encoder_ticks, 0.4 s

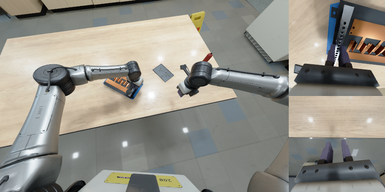R joints 95 48 -105 120 87 -78 46, 440 -201 159, 0 0 -100, 44 -90 0, 27. L joints 80 24 -103 90 80 -73 -137, 530 80 42, 0 0 -100, 44 90 0, 14. Torso joints 285. Base. Camera 216 3 649, 36 2 -93, 5 -100 0
3130,2597,849,3417,3039,1156,2568,27,2960,2317,872,3071,2962,1217,486,14,285,0,0,2048

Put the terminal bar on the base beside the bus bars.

3130,2597,850,3417,3039,1156,2567,27,2955,2316,870,3069,2957,1220,487,0,285,0,0,2048
